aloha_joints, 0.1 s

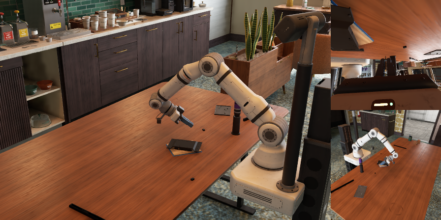R joints -6 45 90 -25 93 -22, 516 -41 81, -62 -49 -61, 61 -79 0, 6. Torso joints 380. Base. Camera -446 1516 930, 54 -75 -39, -81 -58 0
[-0.112, 0.777, 1.569, -0.428, 1.623, -0.377, 0.06, 0.380, 0.000, 0.000, 0.000]

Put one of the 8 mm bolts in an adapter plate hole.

[-0.227, 0.858, 1.506, -0.422, 1.754, -0.335, 0.00, 0.380, 0.000, 0.000, 0.000]
